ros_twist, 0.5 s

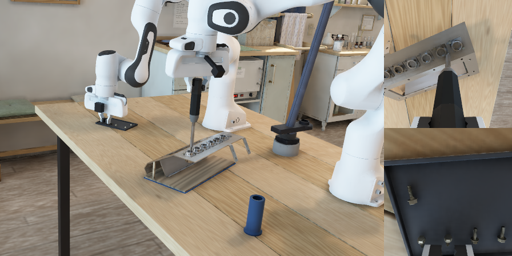R 519 -532 21, 0 0 -100, -46 89 0, 11. L 503 84 307, 0 0 -100, 100 0 0, 28. Camera 1229 1119 595, -54 -78 -31, -83 55 8

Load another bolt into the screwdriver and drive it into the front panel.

right_twist: {linear: {x: 0.000, y: 0.000, z: -0.002}, angular: {x: 0.00, y: 0.00, z: 0.00}}
right_gripper: {position: 0.011}
left_twist: {linear: {x: 0.002, y: 0.000, z: -0.011}, angular: {x: 0.00, y: 0.00, z: 0.00}}
left_gripper: {position: 0.000}
